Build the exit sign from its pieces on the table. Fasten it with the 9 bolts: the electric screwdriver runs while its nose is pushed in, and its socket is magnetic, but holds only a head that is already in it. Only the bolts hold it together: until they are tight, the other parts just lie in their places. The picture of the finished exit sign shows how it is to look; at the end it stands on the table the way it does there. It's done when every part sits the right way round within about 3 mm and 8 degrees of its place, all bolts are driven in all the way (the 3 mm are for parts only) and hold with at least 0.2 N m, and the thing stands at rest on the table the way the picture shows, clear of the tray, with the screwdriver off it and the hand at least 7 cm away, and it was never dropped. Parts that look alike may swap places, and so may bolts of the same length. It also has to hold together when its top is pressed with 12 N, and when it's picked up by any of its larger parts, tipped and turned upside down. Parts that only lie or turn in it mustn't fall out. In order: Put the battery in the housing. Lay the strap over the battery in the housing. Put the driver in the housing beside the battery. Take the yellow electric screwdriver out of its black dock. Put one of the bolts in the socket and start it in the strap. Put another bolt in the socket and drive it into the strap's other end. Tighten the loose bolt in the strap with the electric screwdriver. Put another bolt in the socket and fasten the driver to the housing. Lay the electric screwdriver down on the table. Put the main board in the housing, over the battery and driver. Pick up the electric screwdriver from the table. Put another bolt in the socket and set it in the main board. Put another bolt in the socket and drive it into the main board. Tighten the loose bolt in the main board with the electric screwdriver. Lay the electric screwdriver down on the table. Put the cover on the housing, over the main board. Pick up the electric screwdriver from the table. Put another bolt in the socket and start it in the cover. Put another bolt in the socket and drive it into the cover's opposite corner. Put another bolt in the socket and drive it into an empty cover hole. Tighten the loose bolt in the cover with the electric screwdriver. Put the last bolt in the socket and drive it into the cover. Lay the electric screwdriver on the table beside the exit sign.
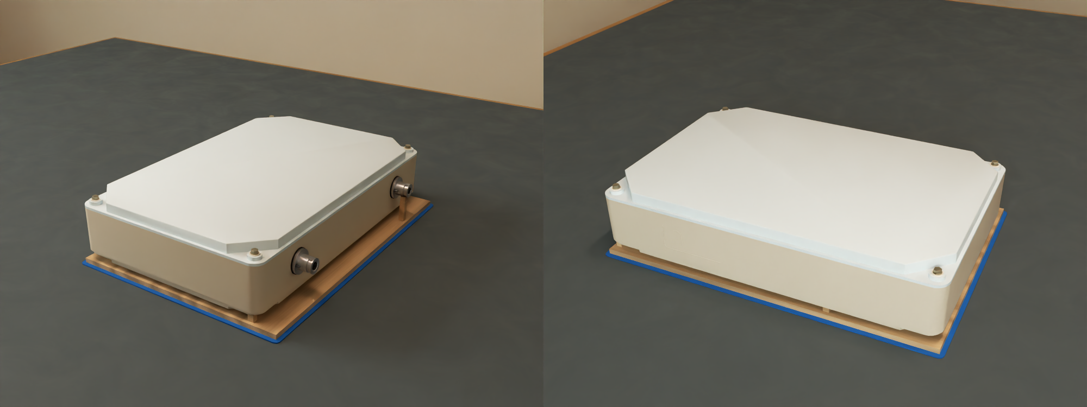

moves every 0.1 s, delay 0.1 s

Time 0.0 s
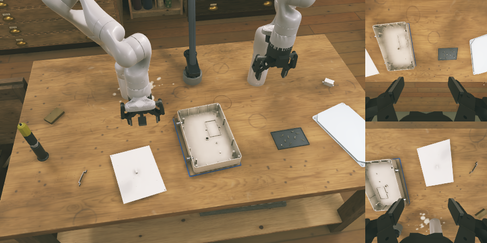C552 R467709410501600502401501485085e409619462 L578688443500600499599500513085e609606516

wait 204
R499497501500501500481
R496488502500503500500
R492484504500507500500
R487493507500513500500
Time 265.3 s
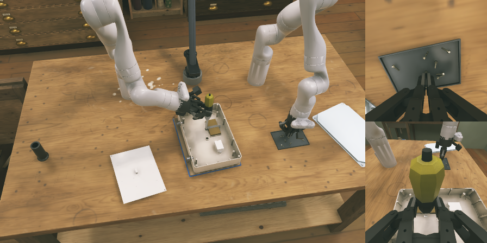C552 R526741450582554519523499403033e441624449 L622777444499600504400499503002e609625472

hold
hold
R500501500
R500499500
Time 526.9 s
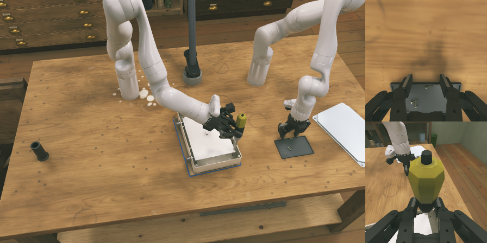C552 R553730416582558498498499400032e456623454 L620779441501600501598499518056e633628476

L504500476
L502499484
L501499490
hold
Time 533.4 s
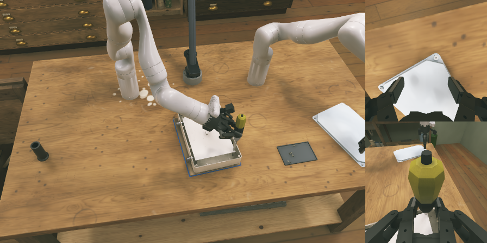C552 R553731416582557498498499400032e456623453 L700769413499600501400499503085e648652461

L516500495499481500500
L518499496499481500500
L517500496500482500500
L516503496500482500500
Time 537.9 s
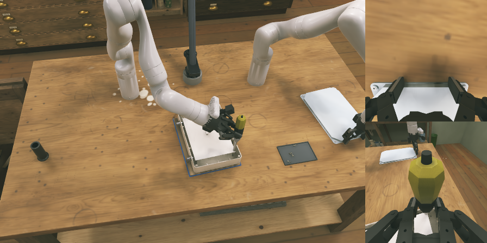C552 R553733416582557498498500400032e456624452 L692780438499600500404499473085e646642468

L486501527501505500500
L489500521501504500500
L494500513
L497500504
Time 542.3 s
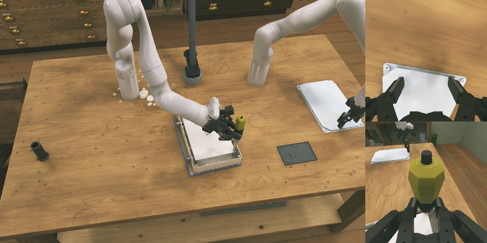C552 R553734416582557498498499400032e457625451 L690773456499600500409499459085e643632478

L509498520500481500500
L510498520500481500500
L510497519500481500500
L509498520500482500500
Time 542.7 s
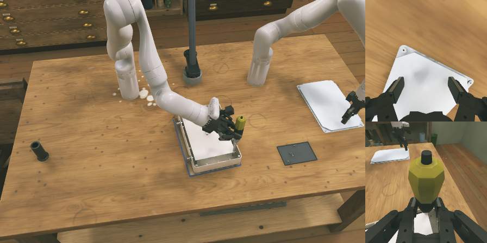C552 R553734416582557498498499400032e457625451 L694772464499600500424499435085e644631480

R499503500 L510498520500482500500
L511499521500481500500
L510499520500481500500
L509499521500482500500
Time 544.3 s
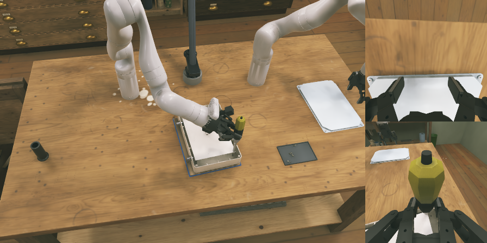C552 R553734416582557498498499400032e457625451 L709771497500600498518498402085e654635484

L501505499500500500500
R500503500 L500504500
hold
hold
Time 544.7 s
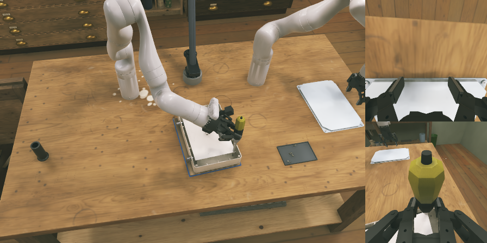C552 R553734416582557498498499400032e457625451 L709774497499600499519499402085e656637484

hold
hold
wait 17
L500503500
R500499500 L500509501
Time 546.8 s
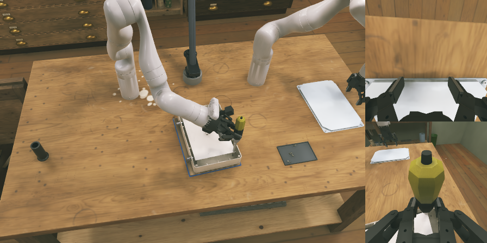C552 R553734416582557498498499400032e457625451 L709774497500600498519499402085e656637484

R500496501 L499514501
R500493501 L499513501
R499485502 L496509499
R498467504 L490506498
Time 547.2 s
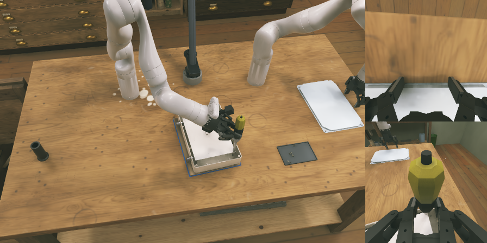C552 R552734416582557498498499400032e457625452 L709779497499600499519499402085e658639483

R492459510500497501500 L483503496
R479475520500492501500 L474500494
R465493529500489500500 L467501493
R459499533500488499500 L464500492
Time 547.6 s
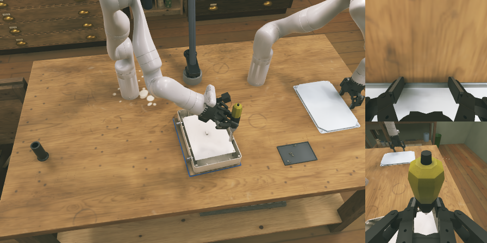C552 R546722422581559504505500400032e452618461 L701780496499600498519499402085e656637483

R459500535500488499500 L464499493
R458501535500488499500 L464499492
R456502534501487499500 L465499493
R456502535501487500500 L466500493
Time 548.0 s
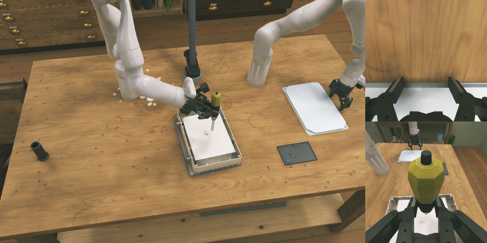C552 R528723437580558517521499402032e444615465 L686780493500600499519499402085e648632482

R456503536501487500500 L466500492
R459503536500488500500 L467500494
R462503533500488500500 L466499495
R467502529500489500500 L464499494
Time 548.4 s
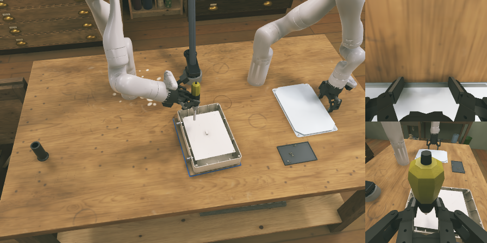C552 R510725452576558531538499408032e437613467 L673780490500600499519499402085e641628482

R473503521501491499500 L466499493
R484506512501494499500 L466500493e482495495
R492509505 L468501493
R498508502 L474501494
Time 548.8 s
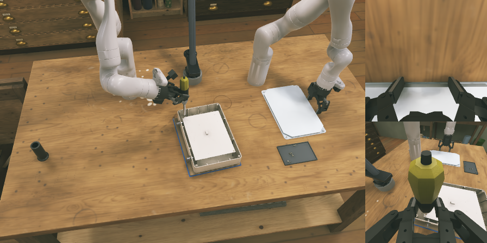C552 R501727459572557539548499412032e434613467 L658779488500600499519499402085e634625482

R499505500 L483500495
R500503500 L492499497
hold
hold
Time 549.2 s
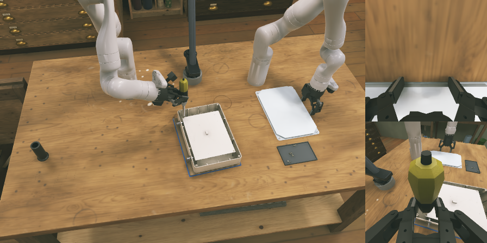C552 R501729459572557539548500412032e434615464 L652779486500600499519499402085e629623481

R500499499
hold
hold
hold
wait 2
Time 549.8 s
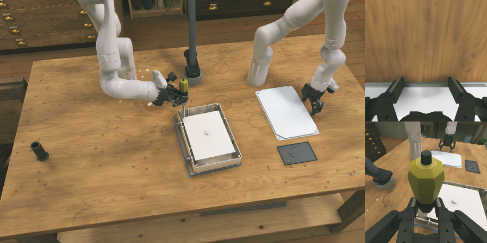C552 R501729459572557539548500412032e434615464 L652779486499600499519499402085e629623481

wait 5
R500501500
R499504499
R499504499
R499501499500500500500
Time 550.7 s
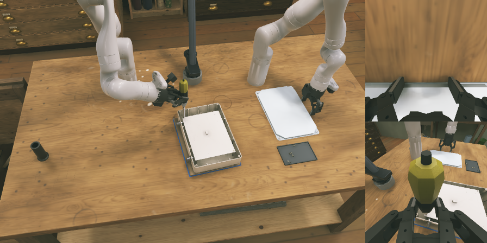C552 R500731459572557539548499412032e434615463 L652779486499600499519499402085e629623481

R500500500
R500501500
R500502501
R500502501
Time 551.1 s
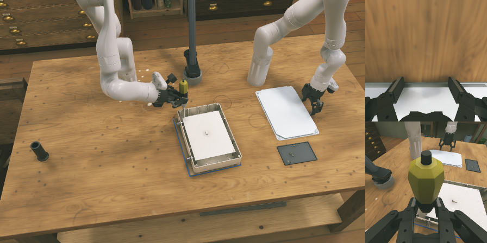C552 R500731459572557539548499412032e434616462 L652779486499600499519499402085e629623481

R499501500
R499501499
R499502499
R499503499
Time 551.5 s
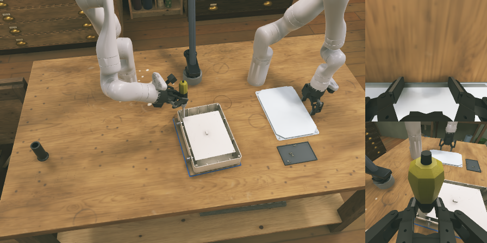C552 R500732459572557539548500412032e434616461 L652779486499600499519499402085e629623481

hold
R500502499
R501502499
R501503499
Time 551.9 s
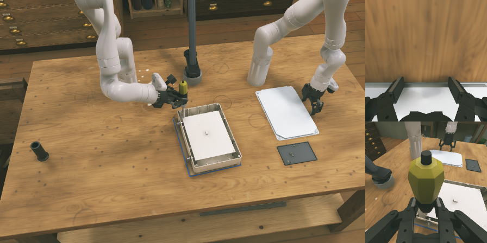C552 R500732459572557539548500412032e434616460 L652779486499600499519499402085e629623481

R500503500
hold
hold
hold
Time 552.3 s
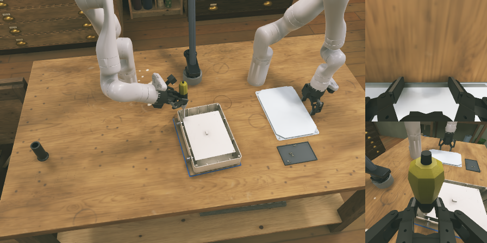C552 R500733459572558538548499412032e434616460 L652779486499600499519499402085e629623481

hold
hold
hold
R500502500
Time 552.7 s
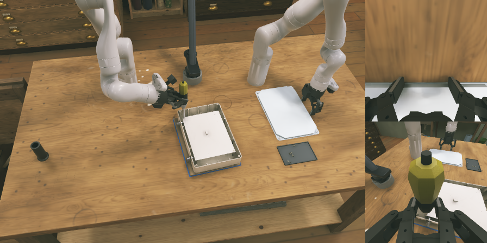C552 R500733459572557539548499412032e434616460 L652779486499600499519499402085e629623481

hold
R500503500
hold
R500503500
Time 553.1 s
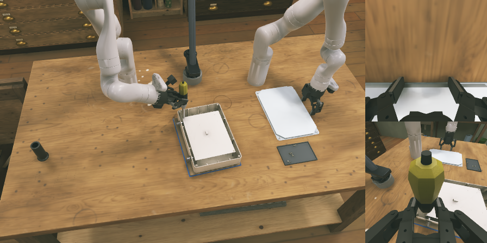C552 R500733459572557539548499412032e434617460 L652779486499600499519499402085e629623481

hold
R500503500
R500503500
hold
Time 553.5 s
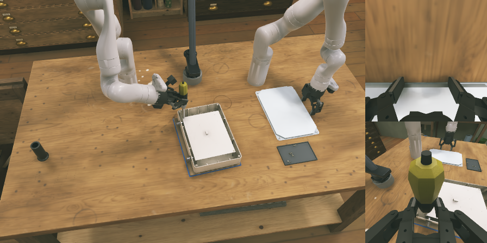C552 R500733459572557539548499412032e434617459 L652779486499600499519499402085e629623481

R500503500
hold
hold
R501503500
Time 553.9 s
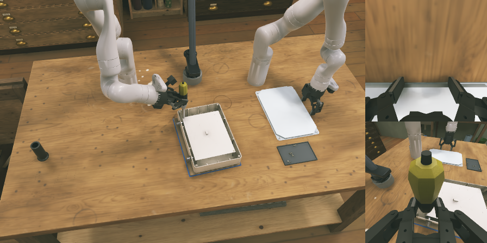C552 R500734459572557539548499412032e434617459 L652779486499600499519499402085e629623481

hold
R500503500
R500503501
R500503500500500500500
